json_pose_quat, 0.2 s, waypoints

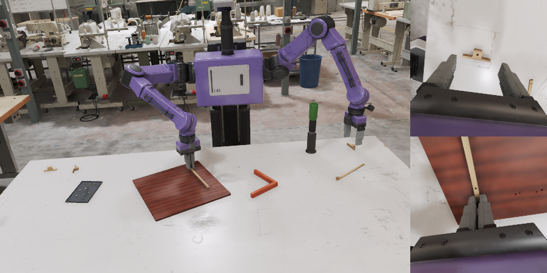R 474 -189 790, 0 0 -100, 47 -88 0, 8. L 325 553 810, 0 0 -100, 96 26 0, 79. Base. Camera 1801 -17 1562, -90 -7 -43, -4 100 -7
{"right": {"position": [0.474, -0.189, 0.790], "rotation": [0.001, 0.970, 0.244, 0.000], "gripper": 0.008}, "left": {"position": [0.325, 0.553, 0.810], "rotation": [0.001, -0.607, -0.795, 0.000], "gripper": 0.079}, "base": [0.000, 0.000, 0.000]}

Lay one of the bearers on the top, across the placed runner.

{"right": {"rotation": [0.001, 0.970, 0.243, 0.000], "gripper": 0.000}, "left": {"position": [0.323, 0.551, 0.793], "rotation": [0.001, -0.612, -0.791, 0.000], "gripper": 0.082}, "base": [0.000, 0.000, -0.001]}
